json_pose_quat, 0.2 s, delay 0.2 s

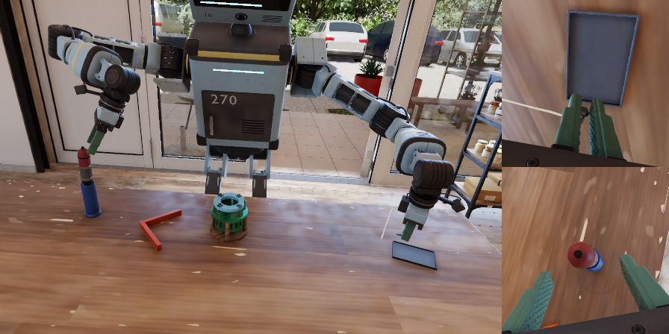R 422 -398 231, 22 -45 -87, -90 -43 0, 72. L 526 511 61, -14 1 -99, 86 -49 -13, 10. Base. Camera 1282 64 609, -90 0 -44, -3 100 5
{"right": {"position": [0.422, -0.398, 0.231], "rotation": [0.136, 0.817, -0.516, 0.218], "gripper": 0.072}, "left": {"position": [0.526, 0.511, 0.061], "rotation": [0.040, -0.861, -0.504, 0.059], "gripper": 0.010}, "base": [0.000, 0.000, 0.000]}

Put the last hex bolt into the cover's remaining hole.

{"left": {"position": [0.522, 0.427, 0.078], "rotation": [0.028, -0.685, -0.711, 0.156], "gripper": 0.000}}
